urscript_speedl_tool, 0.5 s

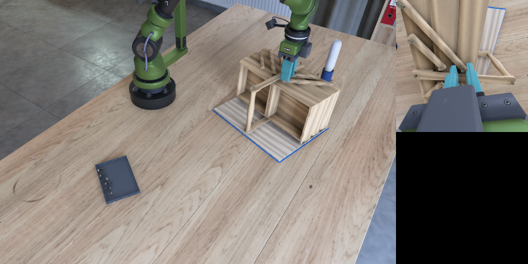R 275 579 859, 0 100 0, -59 0 -81, 20. Camera 1533, 0 69 72, 100 -1 0

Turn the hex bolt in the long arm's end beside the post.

speedl(in_tool([0.001, 0.001, 0.000, 0.01, 0.01, -1.91]), a=5)
rq_move(201)
